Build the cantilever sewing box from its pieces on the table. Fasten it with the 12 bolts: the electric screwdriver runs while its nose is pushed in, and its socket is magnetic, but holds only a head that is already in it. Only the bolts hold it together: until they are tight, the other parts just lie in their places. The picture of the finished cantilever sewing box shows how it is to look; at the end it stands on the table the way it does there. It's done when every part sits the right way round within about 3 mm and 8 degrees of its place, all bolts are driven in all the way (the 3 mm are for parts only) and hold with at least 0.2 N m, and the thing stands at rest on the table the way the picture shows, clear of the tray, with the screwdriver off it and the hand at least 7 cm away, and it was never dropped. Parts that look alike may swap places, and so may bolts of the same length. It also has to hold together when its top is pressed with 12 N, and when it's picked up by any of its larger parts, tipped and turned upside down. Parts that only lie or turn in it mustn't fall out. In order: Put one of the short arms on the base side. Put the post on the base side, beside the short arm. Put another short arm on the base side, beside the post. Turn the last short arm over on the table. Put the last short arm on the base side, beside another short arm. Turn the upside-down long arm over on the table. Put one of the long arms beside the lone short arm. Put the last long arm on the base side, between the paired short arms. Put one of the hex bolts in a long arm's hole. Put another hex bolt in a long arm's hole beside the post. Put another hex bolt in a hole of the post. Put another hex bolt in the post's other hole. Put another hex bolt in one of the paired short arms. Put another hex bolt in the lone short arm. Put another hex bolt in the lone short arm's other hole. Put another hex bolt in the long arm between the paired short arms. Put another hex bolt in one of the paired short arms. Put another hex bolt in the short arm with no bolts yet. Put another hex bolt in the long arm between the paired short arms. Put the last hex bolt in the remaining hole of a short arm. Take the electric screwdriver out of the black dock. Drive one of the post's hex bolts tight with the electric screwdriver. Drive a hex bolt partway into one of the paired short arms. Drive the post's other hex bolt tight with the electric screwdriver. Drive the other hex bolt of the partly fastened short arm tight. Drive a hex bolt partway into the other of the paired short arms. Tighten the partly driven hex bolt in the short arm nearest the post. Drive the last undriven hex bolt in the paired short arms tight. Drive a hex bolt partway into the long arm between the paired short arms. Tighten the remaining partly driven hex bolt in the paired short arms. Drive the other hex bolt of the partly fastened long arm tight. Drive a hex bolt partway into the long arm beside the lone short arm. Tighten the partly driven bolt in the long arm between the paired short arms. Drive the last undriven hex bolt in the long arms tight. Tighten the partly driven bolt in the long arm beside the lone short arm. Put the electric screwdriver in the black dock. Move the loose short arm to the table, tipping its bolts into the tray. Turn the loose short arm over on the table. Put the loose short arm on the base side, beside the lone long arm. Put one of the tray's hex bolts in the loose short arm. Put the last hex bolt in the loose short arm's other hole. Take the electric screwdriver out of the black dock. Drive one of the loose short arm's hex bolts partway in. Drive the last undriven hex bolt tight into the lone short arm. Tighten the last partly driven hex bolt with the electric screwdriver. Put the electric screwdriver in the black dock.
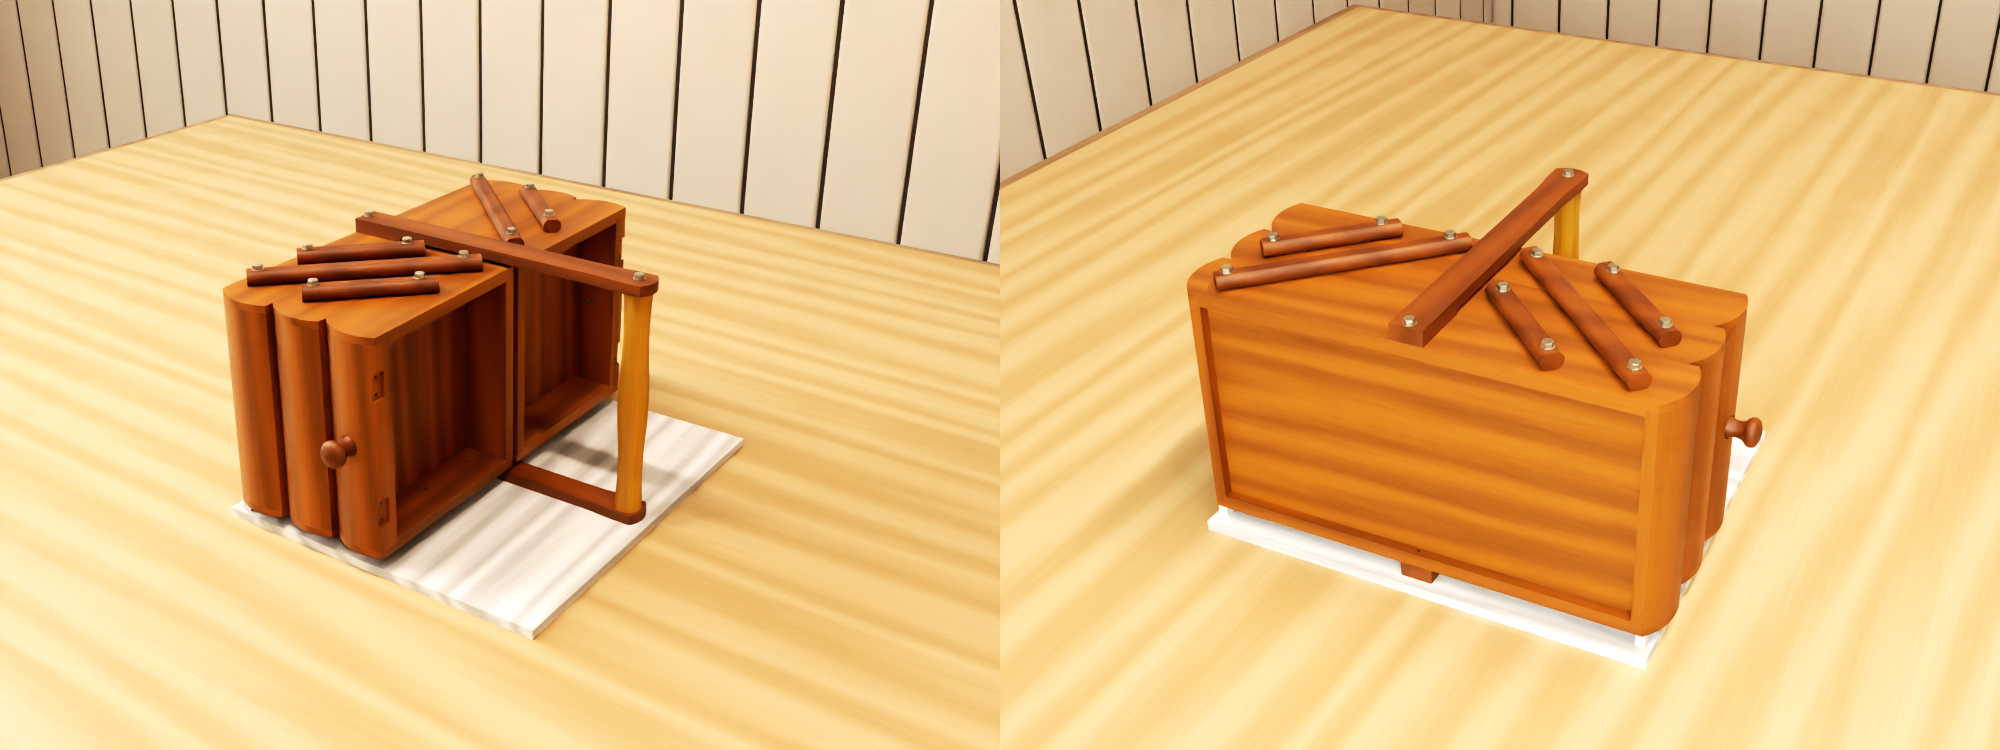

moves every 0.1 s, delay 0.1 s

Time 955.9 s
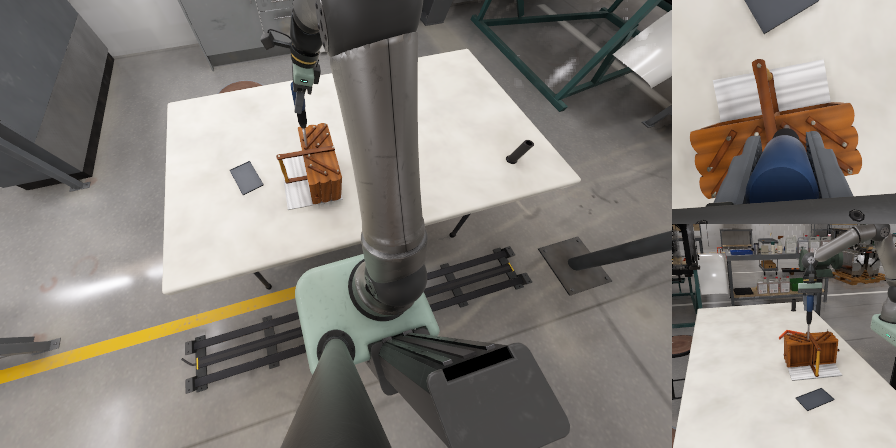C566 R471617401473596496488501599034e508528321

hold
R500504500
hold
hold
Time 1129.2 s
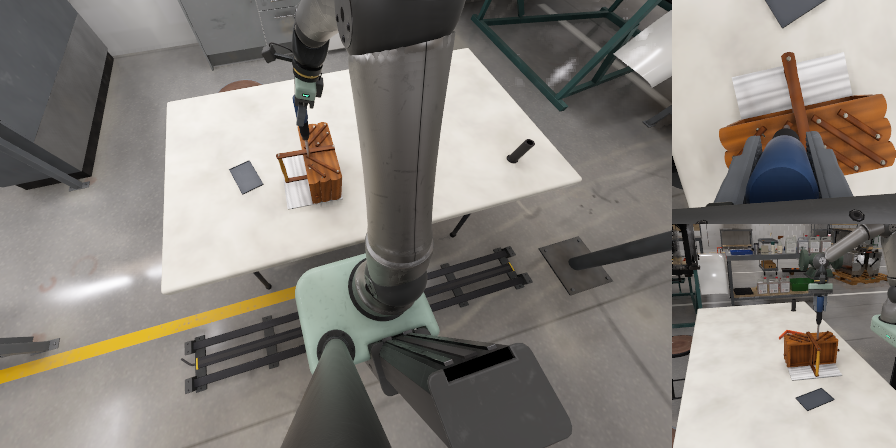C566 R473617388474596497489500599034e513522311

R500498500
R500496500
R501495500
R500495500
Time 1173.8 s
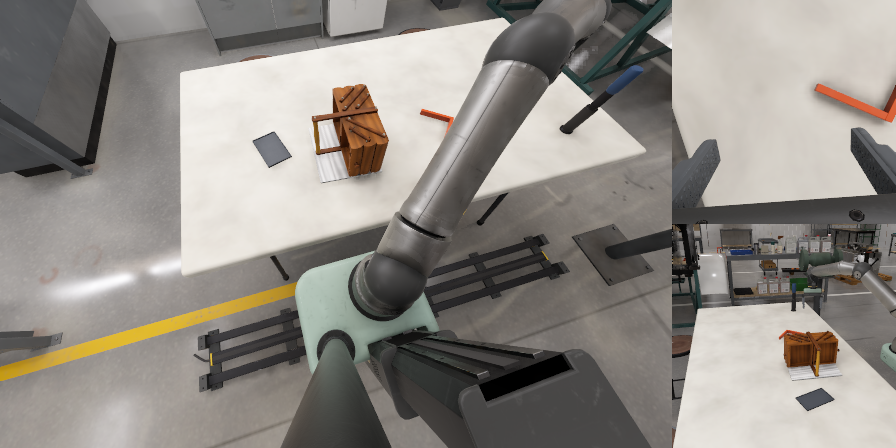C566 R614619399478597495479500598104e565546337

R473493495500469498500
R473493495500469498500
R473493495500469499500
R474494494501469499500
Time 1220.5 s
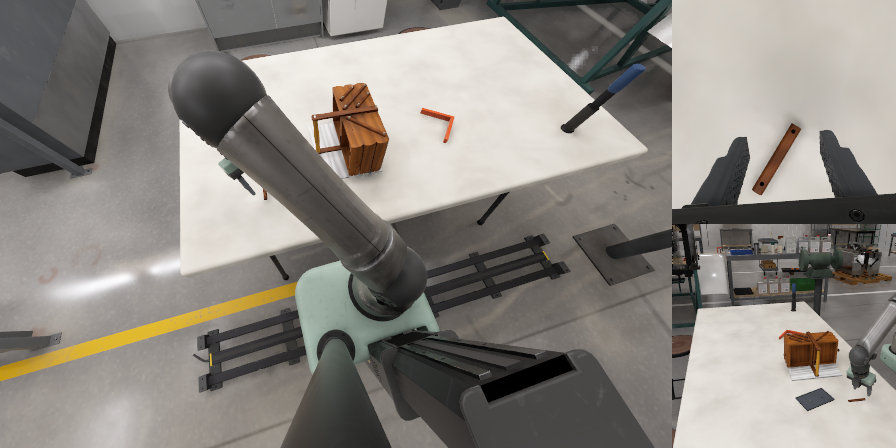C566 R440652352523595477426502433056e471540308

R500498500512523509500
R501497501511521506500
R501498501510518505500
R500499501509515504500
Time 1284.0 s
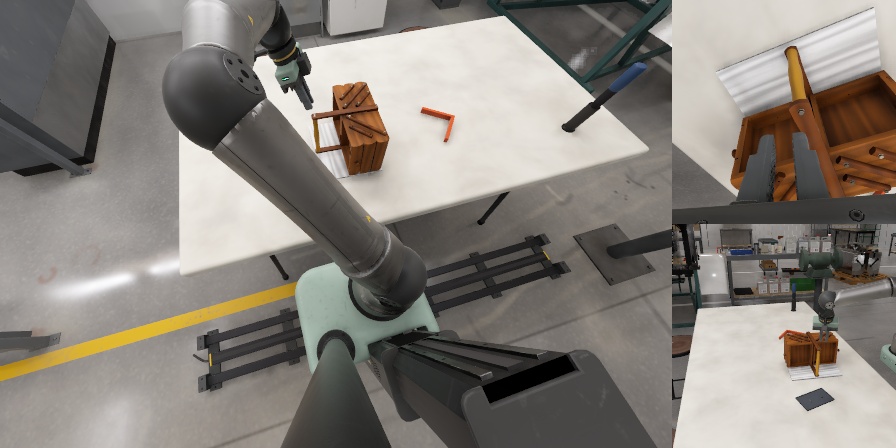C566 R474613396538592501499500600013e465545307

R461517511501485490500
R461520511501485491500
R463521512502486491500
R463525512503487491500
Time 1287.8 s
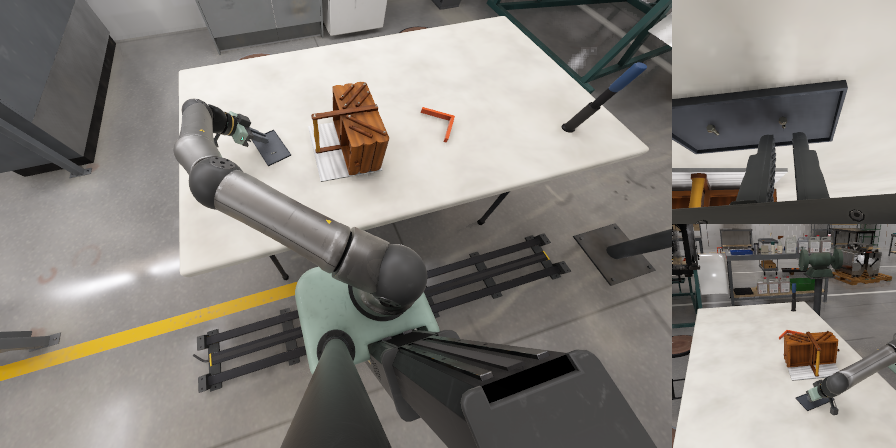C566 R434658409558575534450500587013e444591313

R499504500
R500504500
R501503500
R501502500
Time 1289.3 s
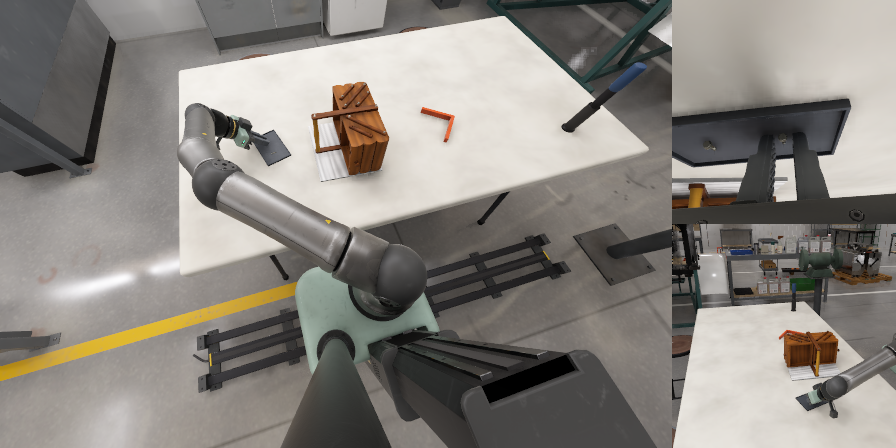C566 R434661409558574534450500587013e444592314

R500503500
hold
R500500500
R500500500500500500500
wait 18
R500500500500500500487
hold
hold
hold
hold
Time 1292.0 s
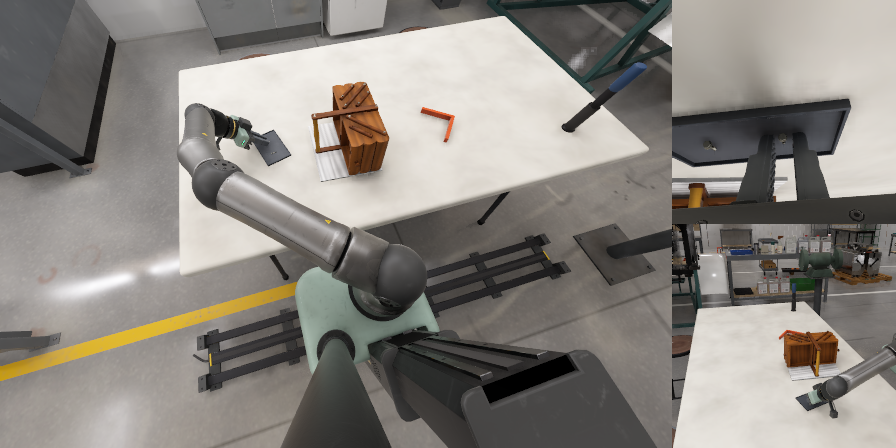C566 R434661409558574534450500586006e444592314

hold
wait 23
R500497500
R500490500
R501482500
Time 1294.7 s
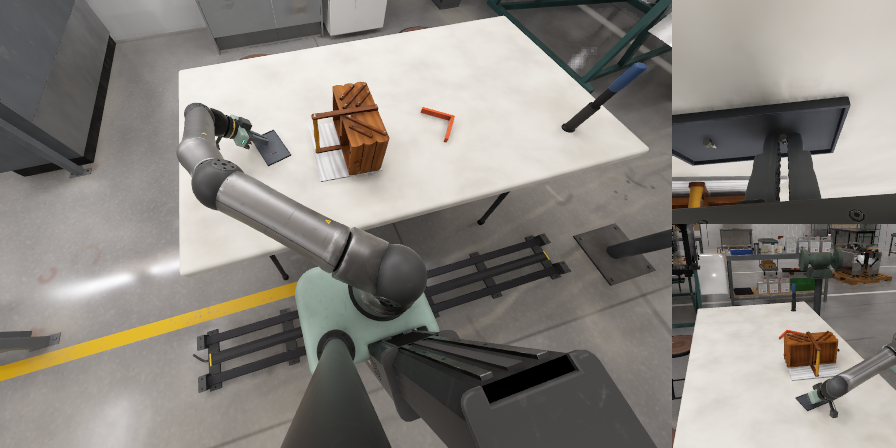C566 R434658409558574534450500586006e444591314

R502477499
R505470498499499502500
R510463497498498504500
R516461496496497506500
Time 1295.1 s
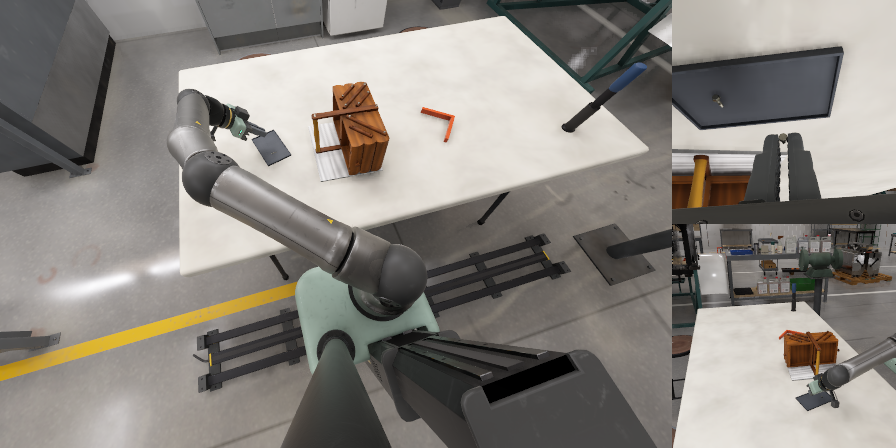C566 R437644408554578533448499585006e446580311

R521463495494497508500
R526465494494496510500
R530468492493496511500
R532470491492495511500
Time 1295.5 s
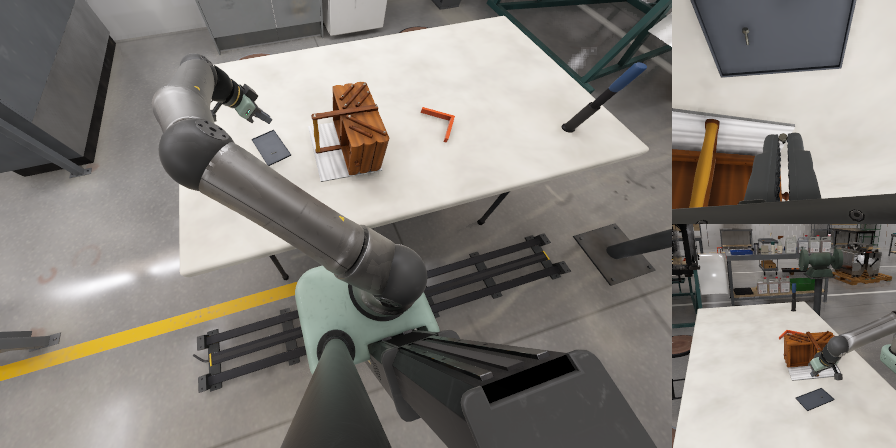C566 R447631406541587529443499582006e455558307

R534472491491495512500
R536474491490495513500
R537477491489495513500
R537479490489494513500
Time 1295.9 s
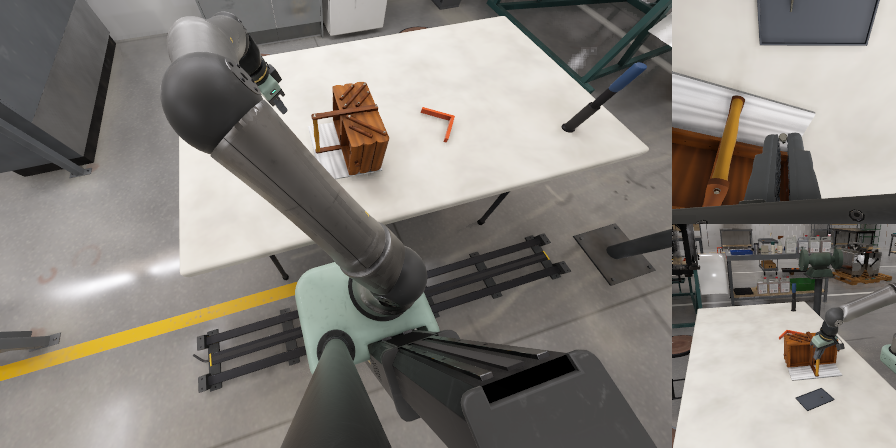C566 R465618401519597516436499577006e473539307

R538481489489494513500
R539483489488494514500e539479506
R539485488487494513500
R540486488487494513500
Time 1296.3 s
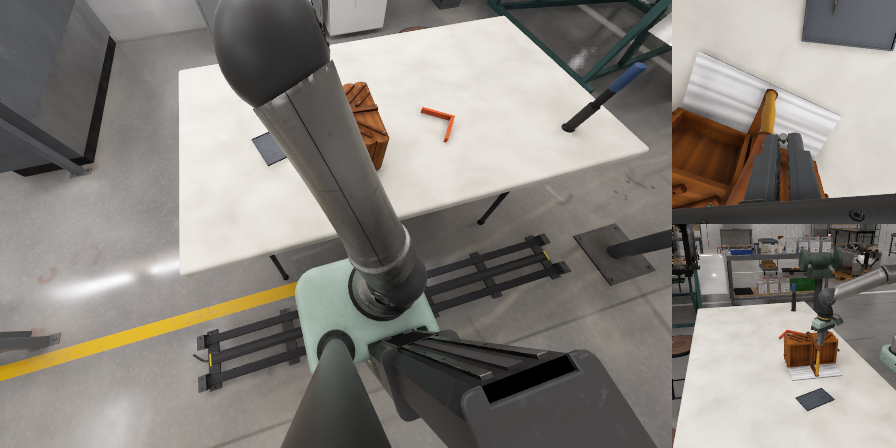C566 R482611396498600499429499570006e490528309

R541487489487494513500
R543489489486494513500
R543491488485494512500
R544494488485494512500
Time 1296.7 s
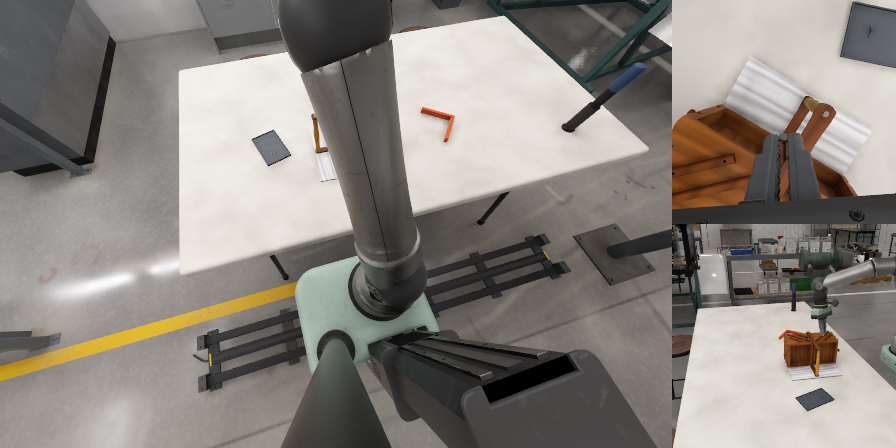C566 R499606392482596480424499565006e503527316

R544496488485494512500
R543498488485494511500
R541502489486494510500
R536508490488495509500
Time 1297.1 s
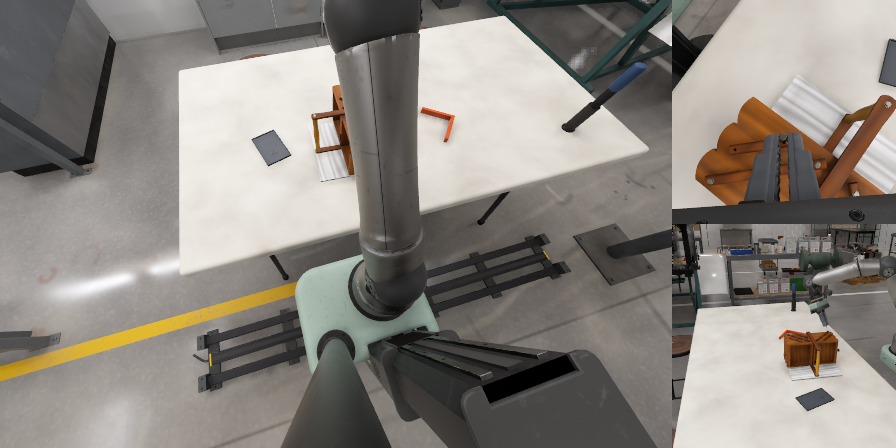C566 R518606387469585458418498557006e512531328

R530514492490496507500
R521518494492497504500e506516521
R513519496495498502500
R506518497497499501500
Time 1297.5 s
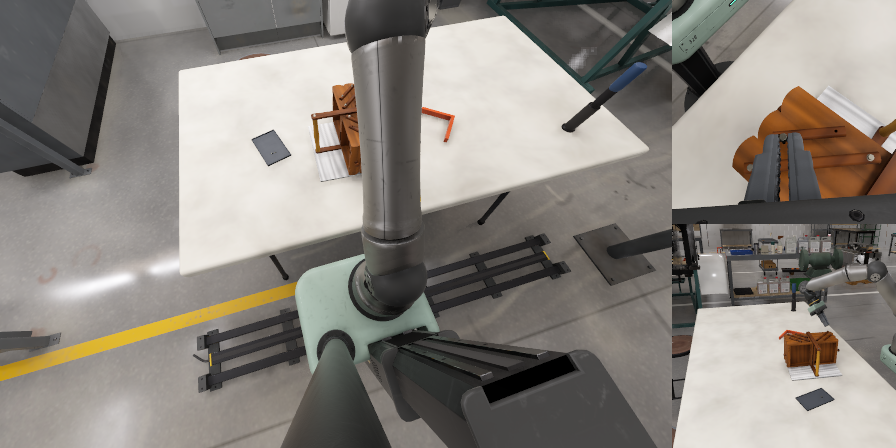C566 R528614384465576446416499554006e516537337

R503515498
R501510500
hold
R500501500
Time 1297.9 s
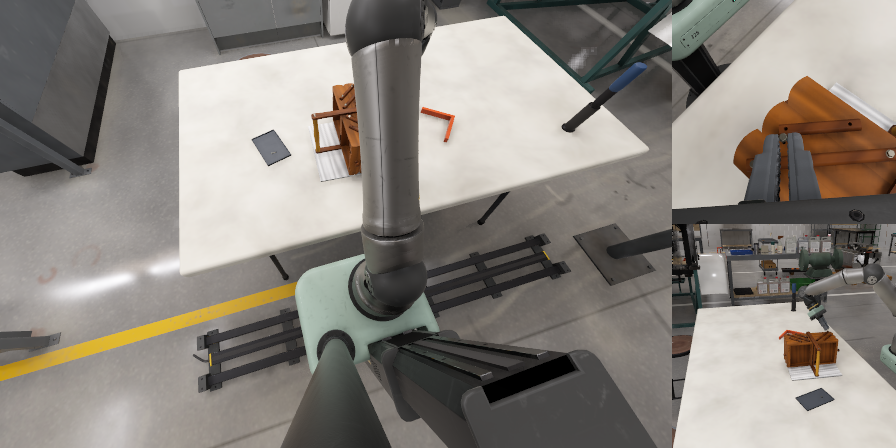C566 R529617384465576446416499554006e516539339

hold
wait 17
R499501499
R498502497
R496502496
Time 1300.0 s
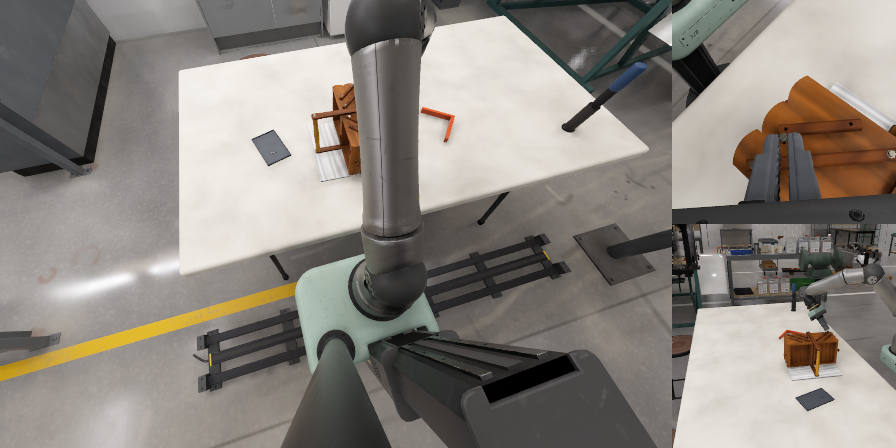C566 R528618383465576446416499554006e515539338

R496502496
R497502496
R498502497
R498502498
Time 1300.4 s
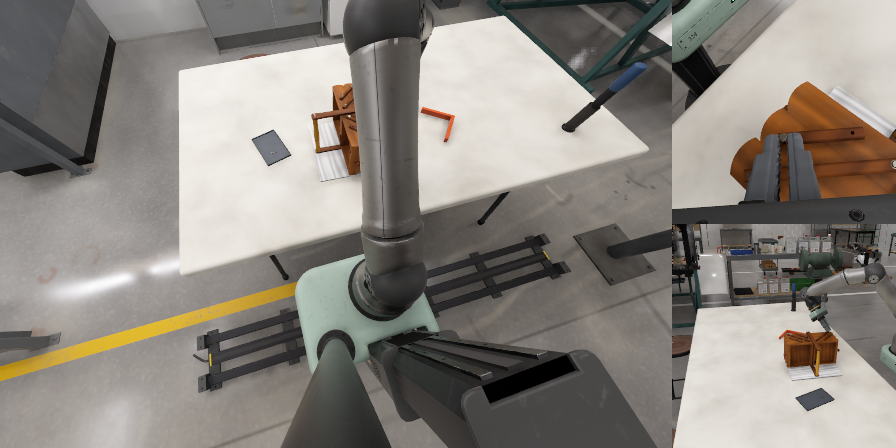C566 R527618382465576446416499554006e515538337

R498502498
R499502498
R499501499
hold
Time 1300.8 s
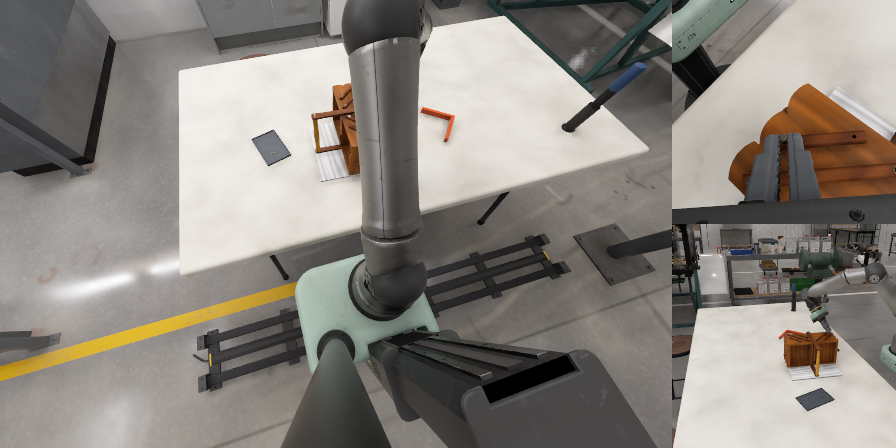C566 R526619381465576446416499554006e514538337

R500501500
hold
R500501499
hold
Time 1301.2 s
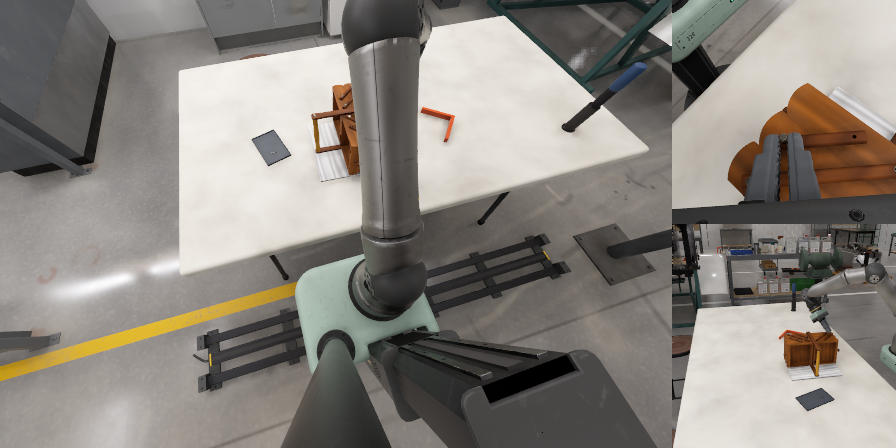C566 R526620381465576446416499554006e514538337

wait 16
R499500500
hold
hold
hold
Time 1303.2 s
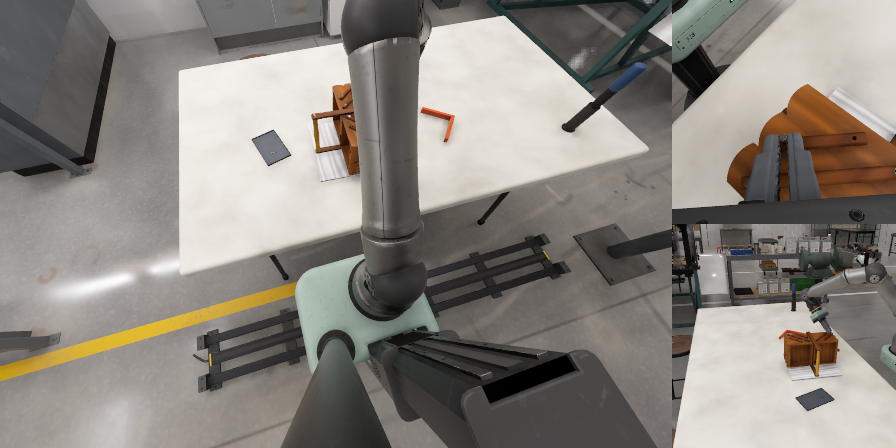C566 R526620381465576446416499554006e514538337

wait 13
R500501500
R500504500
R500506500e499508501
R500507500
R500505500
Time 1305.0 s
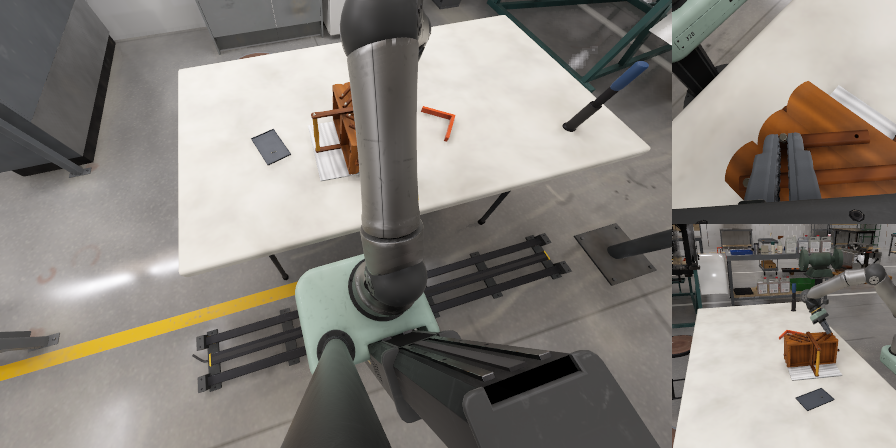C566 R526620381465576446416499554006e514538337

hold
hold
R500501500
hold
hold
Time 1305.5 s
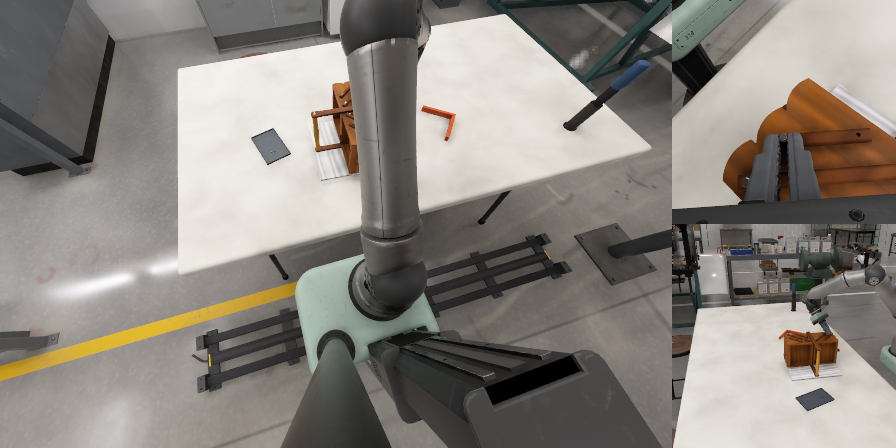C566 R526621381465576446416499554006e514538337

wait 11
R500500500500500500515
R500500500500500500507
hold
hold
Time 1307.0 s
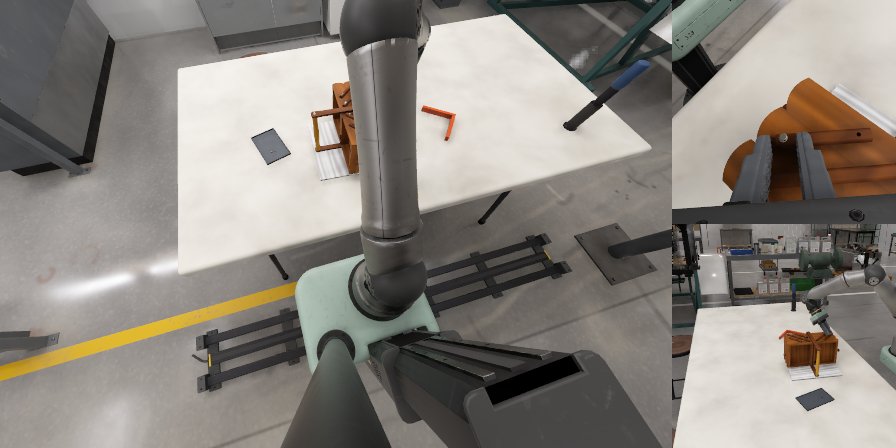C566 R526621381465576446416499554013e514538337

hold
hold
hold
hold
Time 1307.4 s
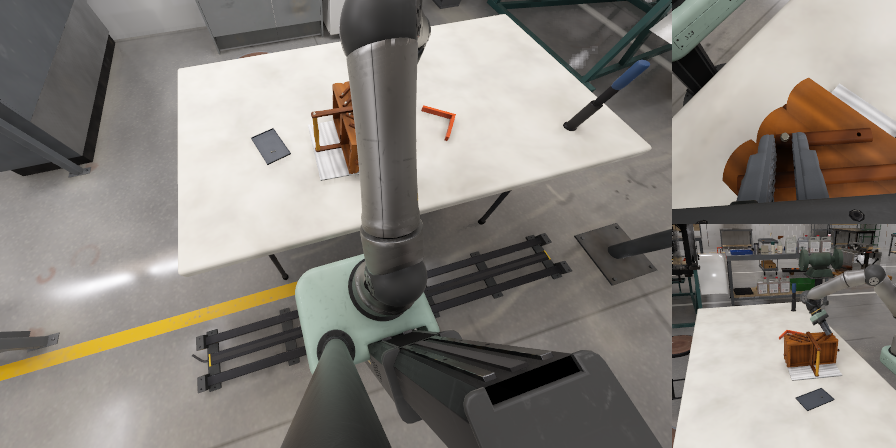C566 R526621381465576446416499554013e514538337

hold
hold
hold
hold
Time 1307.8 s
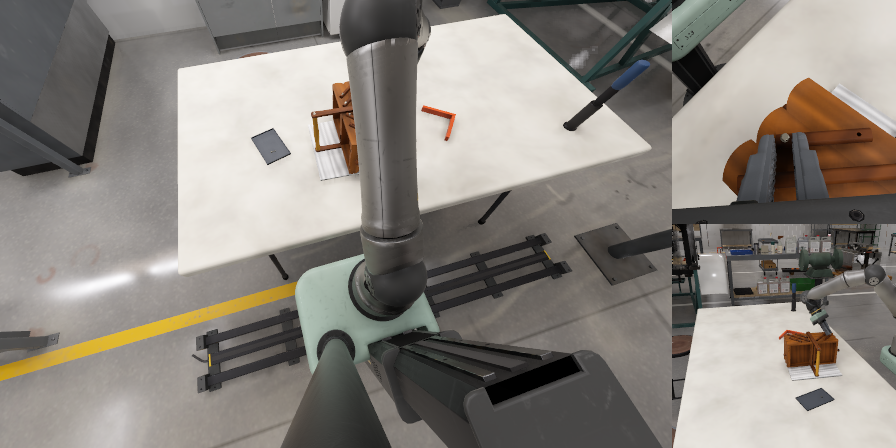C566 R526621381465576446416499554013e514538337

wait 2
R500499500
R500495500
R500492500e500492501
R500493500
hold
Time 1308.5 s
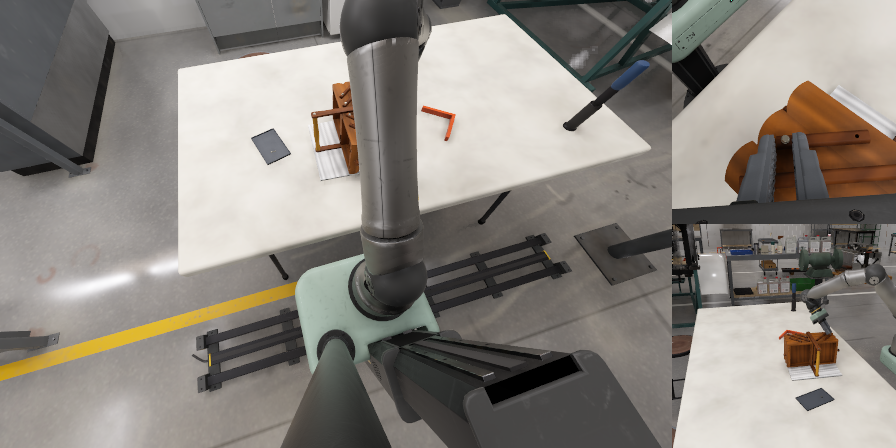C566 R526620381465576446416499554013e514538337

hold
hold
hold
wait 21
R500496500
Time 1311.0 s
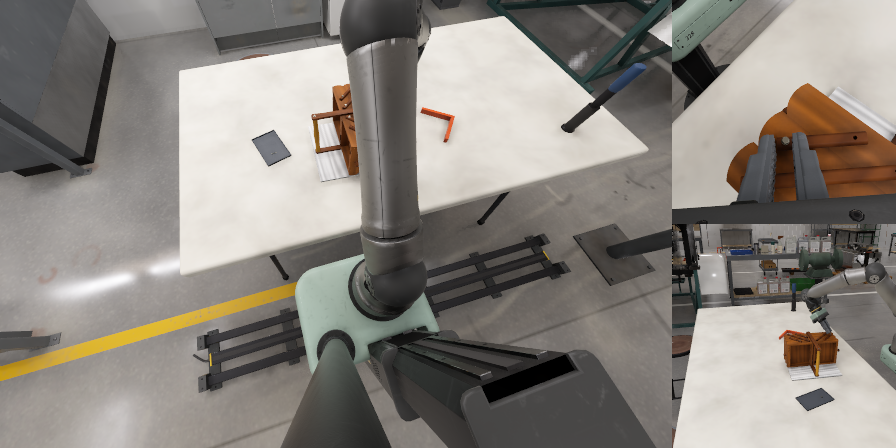C566 R526620381465576446416499554013e514538337

R500488500
R497480500501500500500
R493475501502501499500
R483477503506502496500
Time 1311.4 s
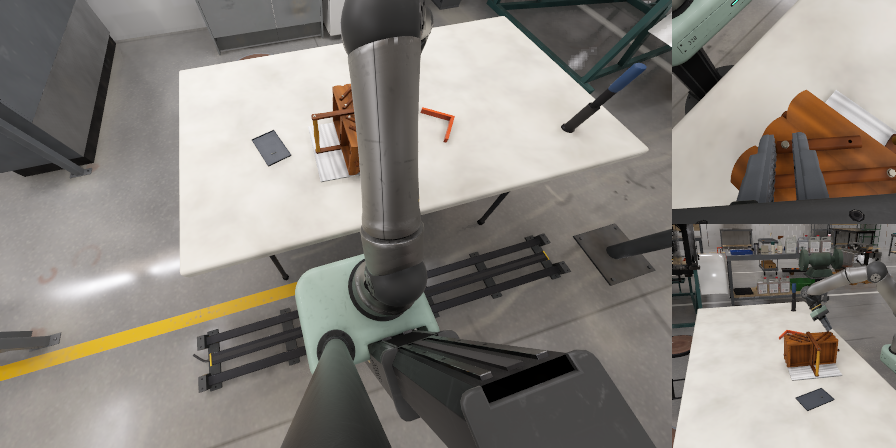C566 R525614381465577447416499554013e514535333

R471482506511505492500
R461489507515507489500
R456496508517507487500
R454503509517508486500
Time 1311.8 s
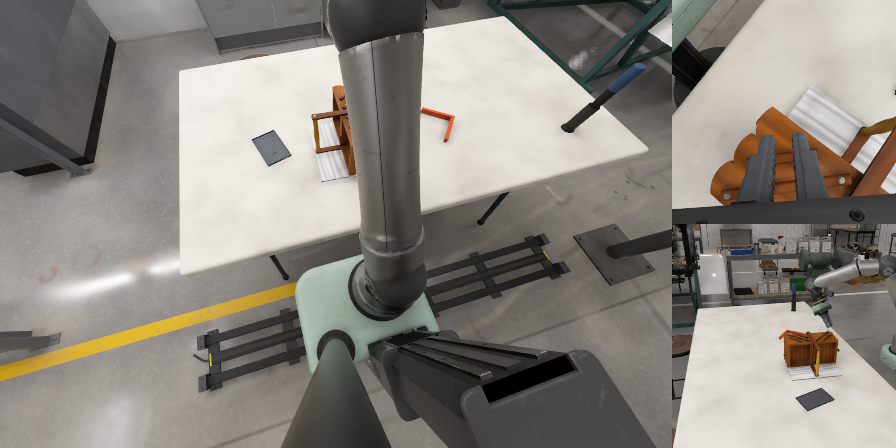C566 R509608384474591467421500561013e508526318

R454507510517508486500
R455510511517508485500
R455513510517508485500e473499478
R456515510516508485500
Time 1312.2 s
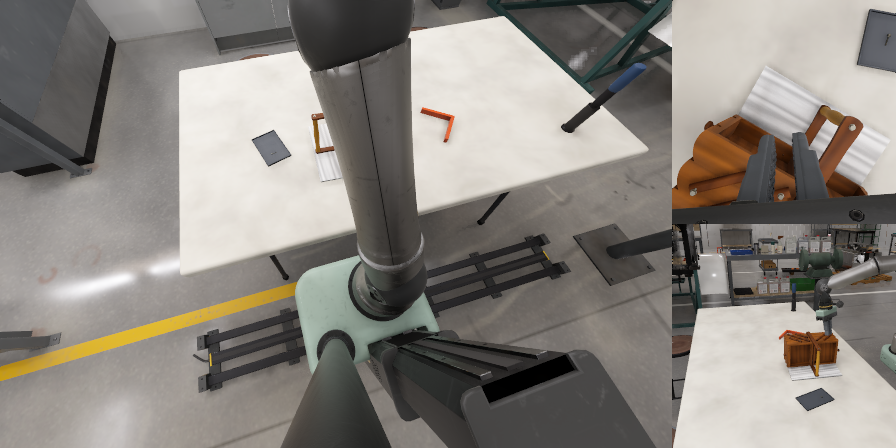C566 R489612388493600494429500570013e499524306

R458516510514508484500
R459518510514508484500
R458521509514508484500
R460523508512507484500
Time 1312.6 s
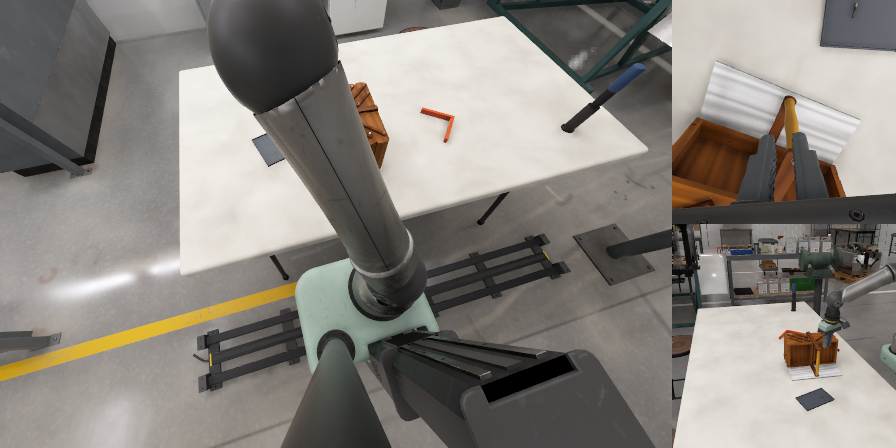C566 R473619391515598512437500578013e480531301

R462525508511507484500
R464527507511507484500
R466529505510507485500
R468533505509506486500
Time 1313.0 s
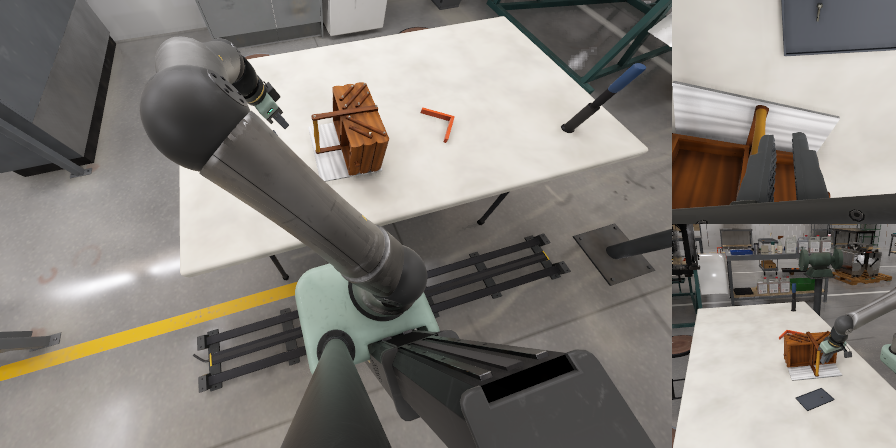C566 R456630395540588525446501584013e458550300

R471534505508505488500
R477533503506504490500
R485532502504503493500
R491530502502502496500
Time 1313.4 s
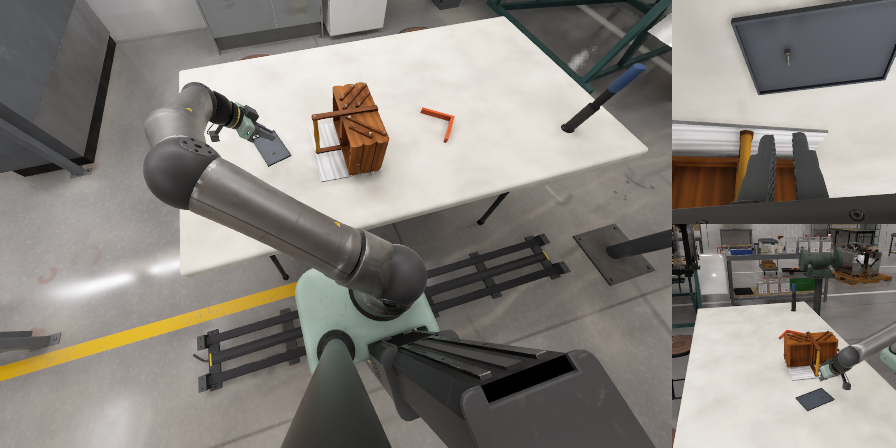C566 R444647396557576530453500588013e446571301

R495526501501501498500
R498521500501500499500
R499516500
R500510501
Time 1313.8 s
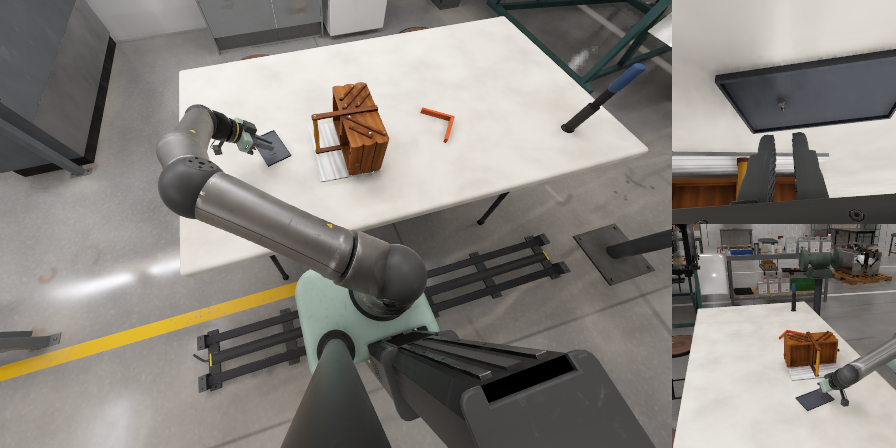C566 R442656396559574531454500589013e443578302

R500503501500500500500
hold
hold
hold
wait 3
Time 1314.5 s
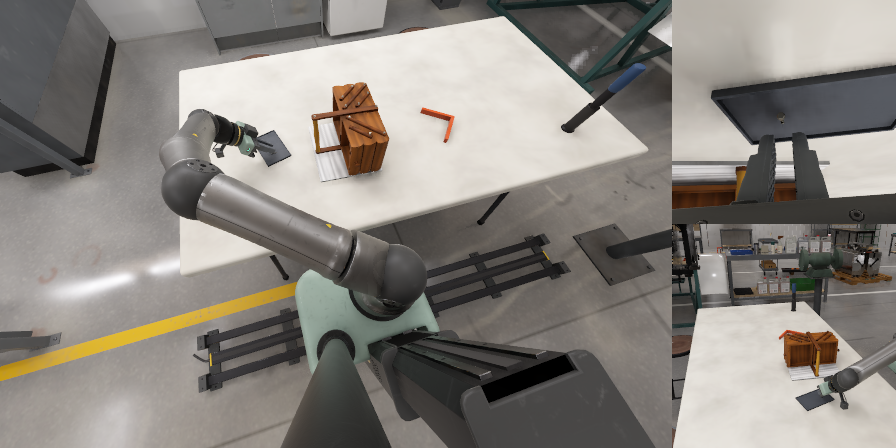C566 R442657397559574531454500589013e443579303

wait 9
R500501500
R500503500500499500500
R499504500
R499504499500498500500
R500505500
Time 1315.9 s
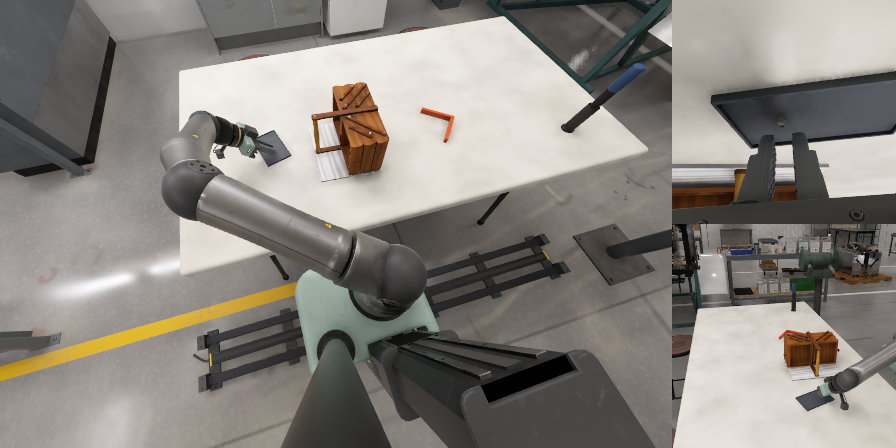C566 R442659396559574532452500588013e443579302

R500504500
R499504500
R499503499500499500500
R500503500
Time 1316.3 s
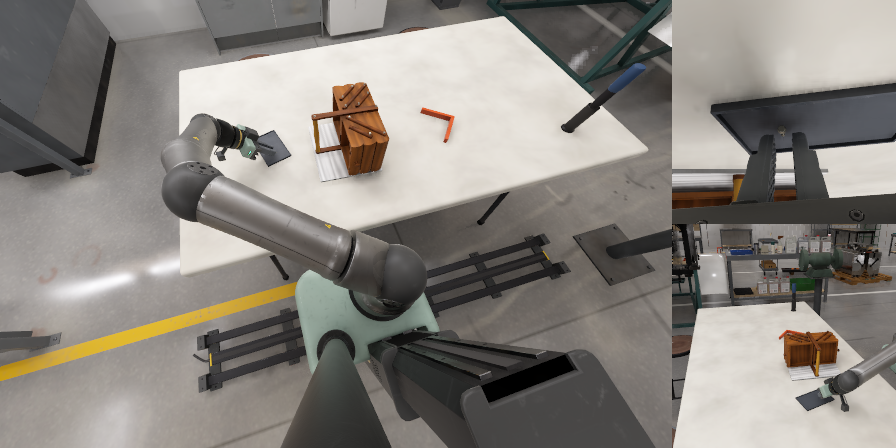C566 R442660396559574532451500587013e442580302

R500502500
R501502500
hold
R500501500
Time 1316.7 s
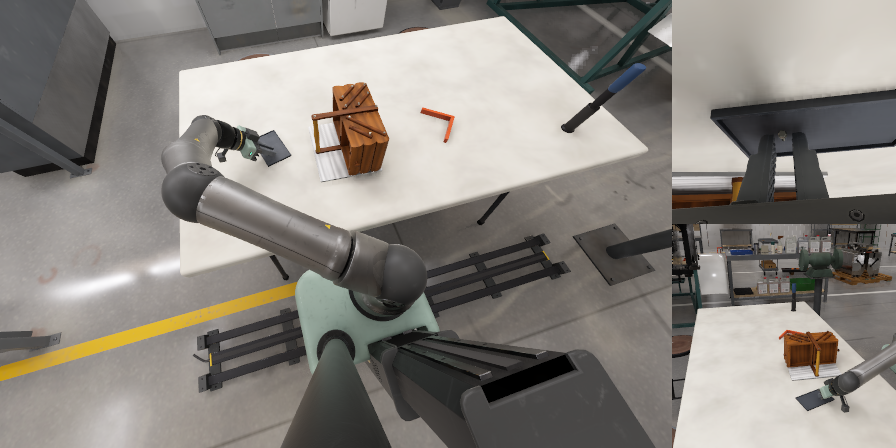C566 R442661396558574533451500587013e442580302

hold
R500501500
R500501500
R500501500
